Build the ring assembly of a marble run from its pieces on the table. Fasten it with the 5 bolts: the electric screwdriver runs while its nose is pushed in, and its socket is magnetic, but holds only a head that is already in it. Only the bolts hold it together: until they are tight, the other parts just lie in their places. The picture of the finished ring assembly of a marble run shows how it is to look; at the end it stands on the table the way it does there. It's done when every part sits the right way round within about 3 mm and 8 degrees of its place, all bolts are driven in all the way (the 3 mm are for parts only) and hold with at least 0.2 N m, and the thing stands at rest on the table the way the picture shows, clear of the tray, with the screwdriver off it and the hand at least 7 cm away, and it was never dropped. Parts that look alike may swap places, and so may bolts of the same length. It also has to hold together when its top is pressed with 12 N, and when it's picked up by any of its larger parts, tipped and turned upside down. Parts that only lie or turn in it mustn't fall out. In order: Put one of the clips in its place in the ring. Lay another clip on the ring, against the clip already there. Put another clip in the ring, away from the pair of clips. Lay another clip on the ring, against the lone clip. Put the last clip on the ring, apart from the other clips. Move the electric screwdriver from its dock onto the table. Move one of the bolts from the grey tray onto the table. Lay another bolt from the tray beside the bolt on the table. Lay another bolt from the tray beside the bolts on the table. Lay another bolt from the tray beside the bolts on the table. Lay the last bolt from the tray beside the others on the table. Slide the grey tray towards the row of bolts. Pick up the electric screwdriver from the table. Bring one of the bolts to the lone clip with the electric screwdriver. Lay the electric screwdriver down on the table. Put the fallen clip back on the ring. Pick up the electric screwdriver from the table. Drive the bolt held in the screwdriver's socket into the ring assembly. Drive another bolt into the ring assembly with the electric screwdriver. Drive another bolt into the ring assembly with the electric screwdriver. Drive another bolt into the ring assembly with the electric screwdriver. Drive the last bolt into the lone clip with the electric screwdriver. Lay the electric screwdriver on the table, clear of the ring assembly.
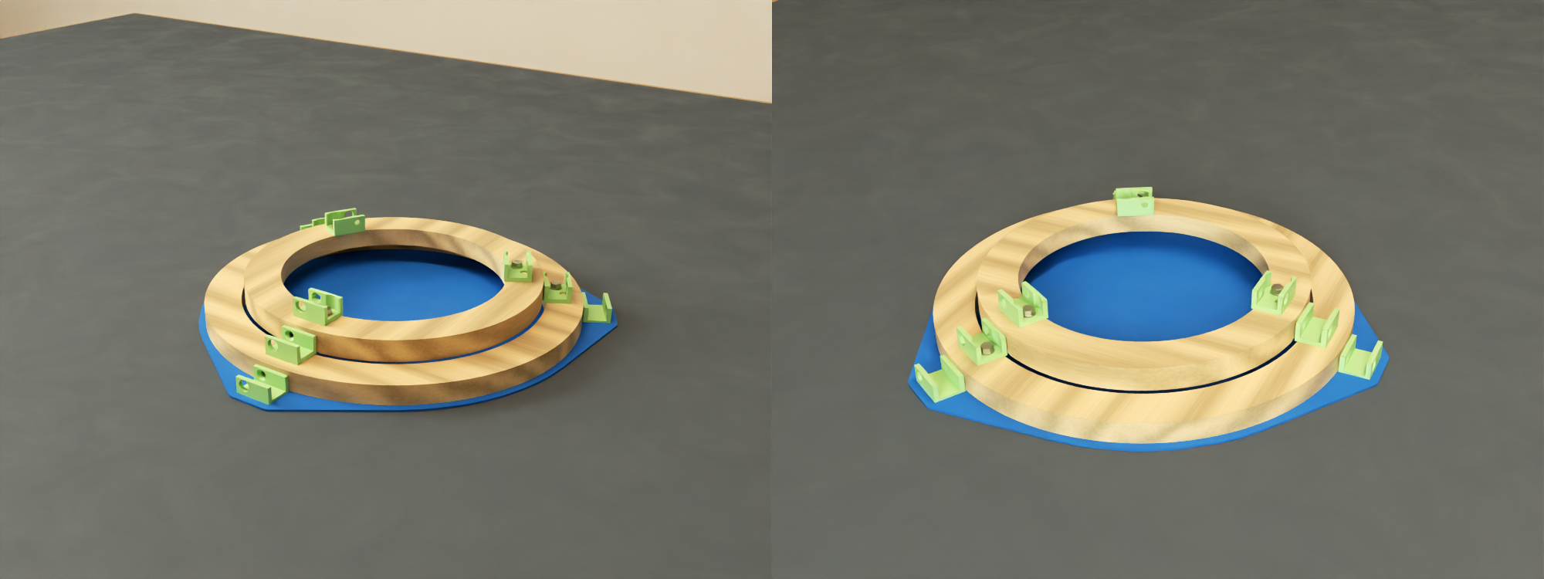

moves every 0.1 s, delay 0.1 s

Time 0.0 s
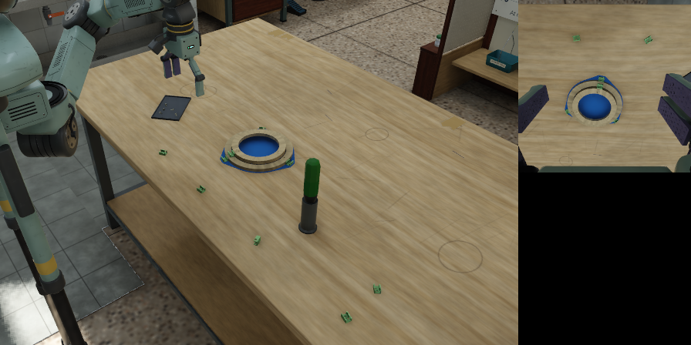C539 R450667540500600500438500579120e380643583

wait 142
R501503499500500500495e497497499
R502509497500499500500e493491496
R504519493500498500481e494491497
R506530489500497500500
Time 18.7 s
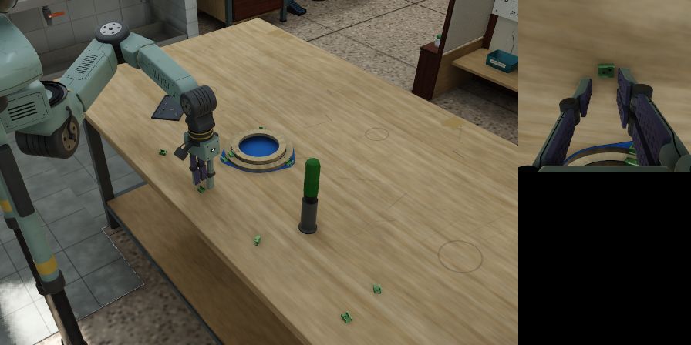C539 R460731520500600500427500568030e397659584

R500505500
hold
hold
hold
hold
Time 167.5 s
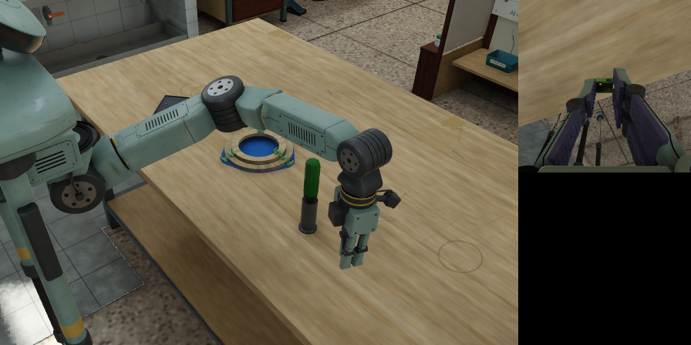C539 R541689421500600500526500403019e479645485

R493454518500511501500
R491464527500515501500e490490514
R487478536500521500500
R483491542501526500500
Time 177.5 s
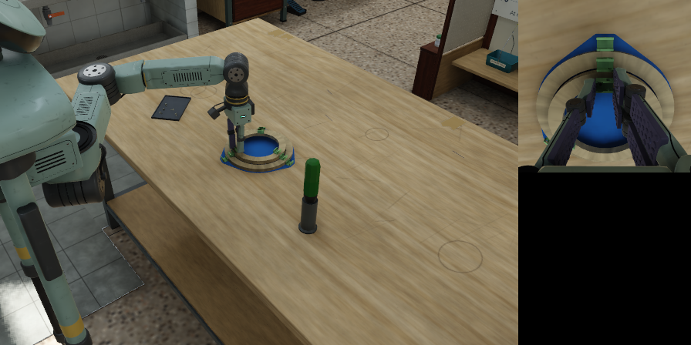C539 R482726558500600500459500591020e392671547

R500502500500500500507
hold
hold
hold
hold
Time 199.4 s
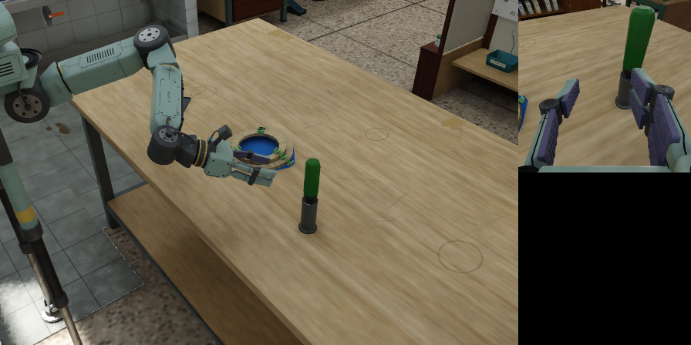C539 R503697487593532516517500401060e430658560

R513498471502493491500
R509499481502496494500
R505499493501498497500
hold
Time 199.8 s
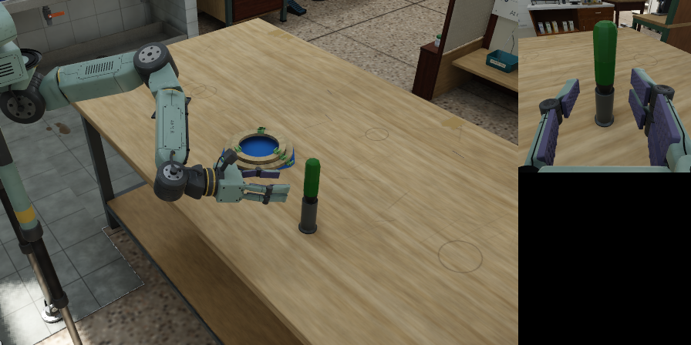C539 R509696476594521526526500403060e432658545

R500500500
hold
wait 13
R502500500
R505502501
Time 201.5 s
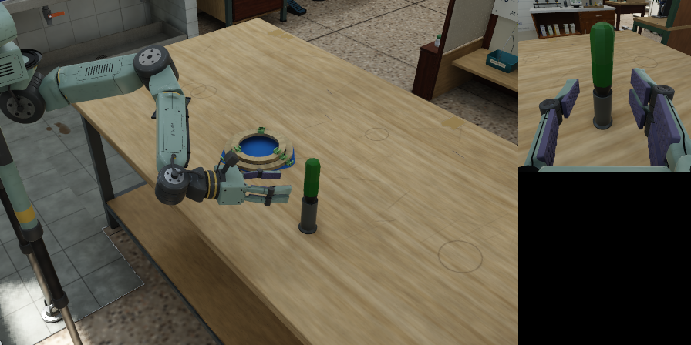C539 R509696476594521526526500404060e432658545

R510504503500501500500
R517506506e500501503
R522506509501502500500
R524505509
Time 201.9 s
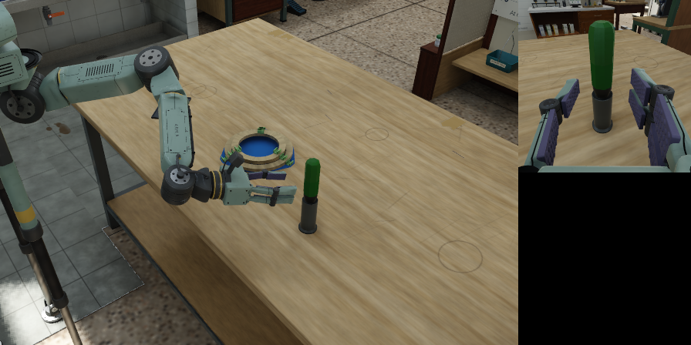C539 R514698477595521525525500403060e432659546

R524504509e501501502
R522502506e499494497
R519500505e498492495
R514500504
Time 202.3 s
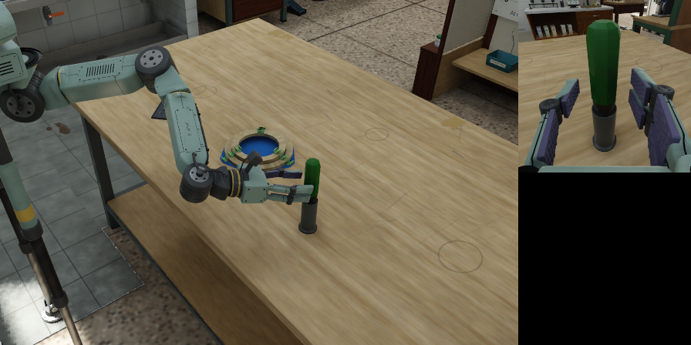C539 R523700480595521524524501403060e432658545

R508500503
hold
hold
R500500500500500500485
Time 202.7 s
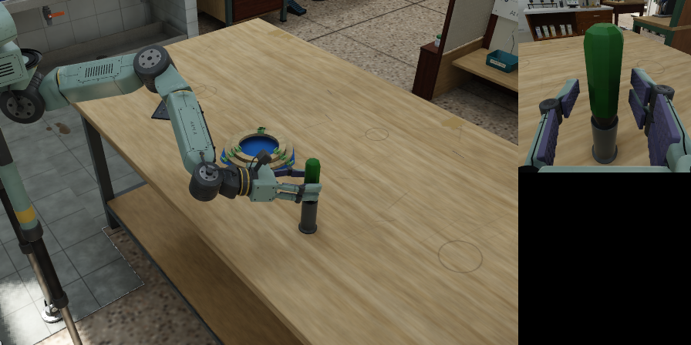C539 R526700481595521524524501403060e432658545

R500500500
hold
hold
R500500500500500500476
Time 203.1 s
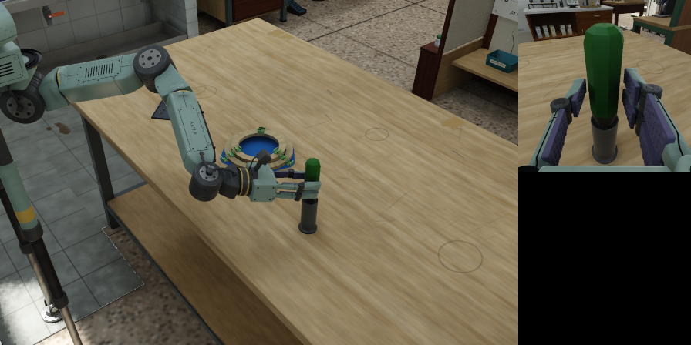C539 R526700481595521524524501403045e432658545

hold
hold
hold
hold
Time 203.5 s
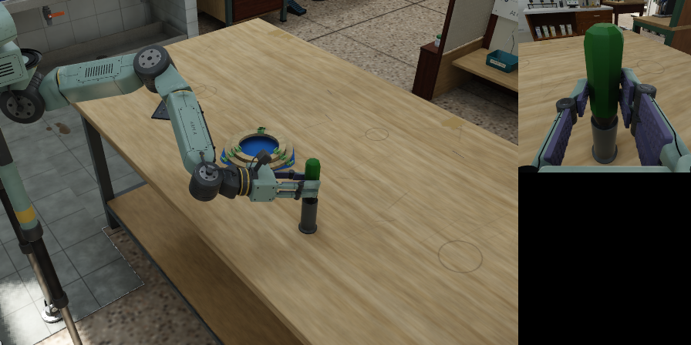C539 R526700481595521524524501403035e432658545

hold
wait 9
R500499500
R500497499
R499492499
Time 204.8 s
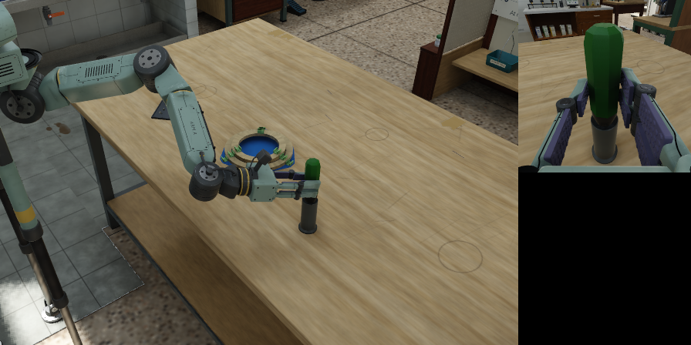C539 R526700481595521524524501403035e432658545

R499483499
R499473500
R500464500
R500457501e493476504
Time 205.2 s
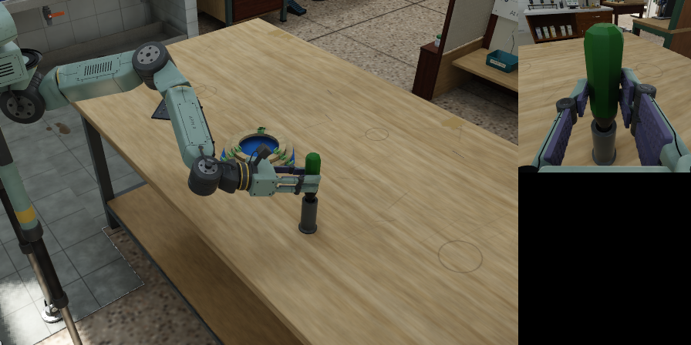C539 R526692481595521524524501403035e430654545

R500451502
R500451502
R500452500
R495458498
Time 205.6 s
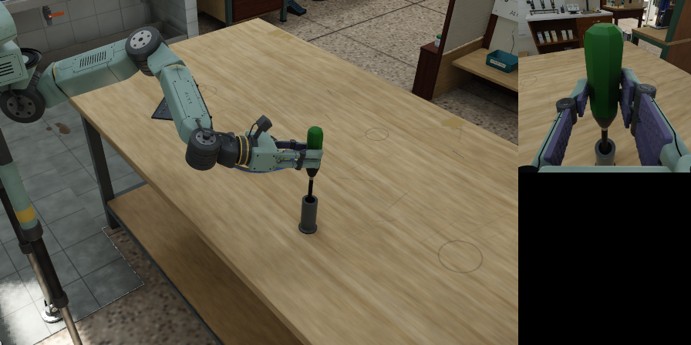C539 R526673482595521524524501403035e427644547

R485466496e496491505
R474477494
R467488494e500500509
R466494494500500499500e501505508
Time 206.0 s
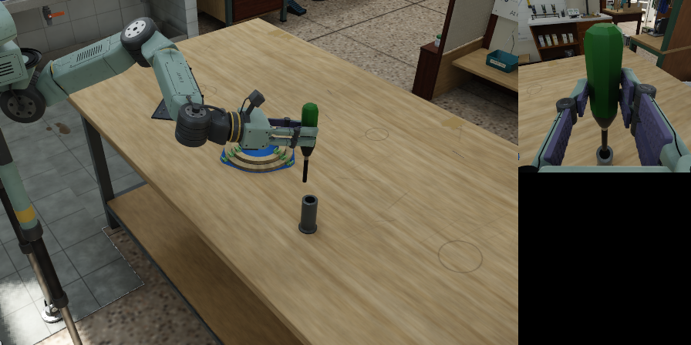C539 R519661480595521524524501403035e426641549

R473498495
R484499497
hold
R498499499
